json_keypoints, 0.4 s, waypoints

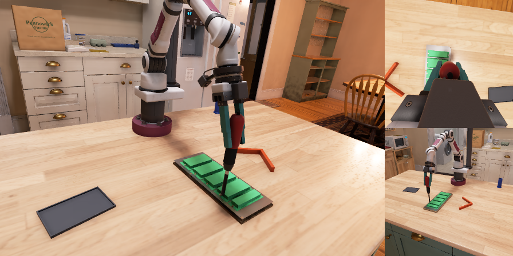R 521 -50 191, 34 1 -94, 2 -100 0, 34. Camera 863 -447 431, -73 56 -39, 58 81 9
{"arm": {"points": [480.4, -50.5, 303.9, 520.3, -22.6, 190.9, 521.3, -77.1, 191.0]}}

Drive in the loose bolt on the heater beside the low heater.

{"arm": {"points": [472.7, -49.7, 302.8, 513.0, -39.4, 189.8, 513.3, -59.4, 189.9]}}
